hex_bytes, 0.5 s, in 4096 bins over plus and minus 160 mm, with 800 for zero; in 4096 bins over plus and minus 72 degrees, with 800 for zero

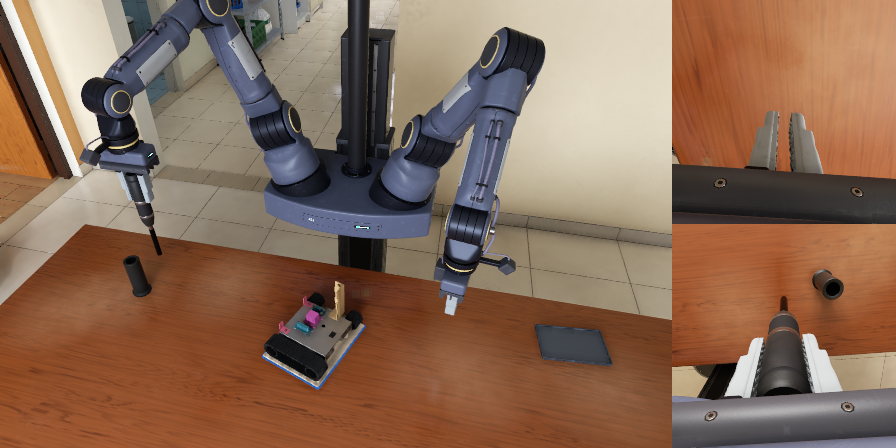R -434 598 858, 1 100 0, -97 1 24, 32. L 235 782 695, 0 100 1, -40 0 -92, 9. Base. Camera 915, -1 62 78, 100 1 0

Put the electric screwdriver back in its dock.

809BC6844800800800FFF7FB8027FE800800800E96800800800
